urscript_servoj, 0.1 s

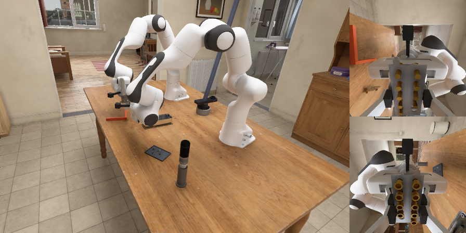R joints 3 28 15 125 101 77 -65, 548 -13 199, -1 100 0, 1 0 -100, 35. L joints 0 28 18 124 101 75 -65, 551 14 200, 1 -100 0, -1 0 100, 45. Camera 879 1028 630, -47 -76 -45, -87 50 6
servoj([0.0572, 0.4869, 0.2583, 2.1749, 1.7649, 1.3356, -1.1280]) # right
rq_move(145) # right
servoj([0.0028, 0.4950, 0.3154, 2.1713, 1.7598, 1.3099, -1.1268]) # left
rq_move(111) # left

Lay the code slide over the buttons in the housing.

rq_move(183) # right
rq_move(143) # left
